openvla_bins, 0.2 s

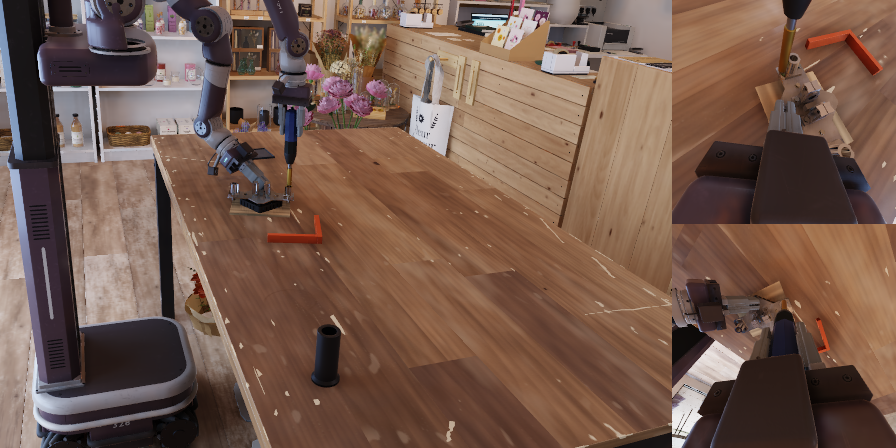R -117 -245 1654, -6 90 44, 98 13 -12, 35. L -202 -113 1741, 69 72 -9, -45 33 -83, 3. Base. Camera 1426, 7 -91 -40

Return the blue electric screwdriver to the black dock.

128 126 127 128 128 128 65 128 128 128 128 128 128 18 128 128 128
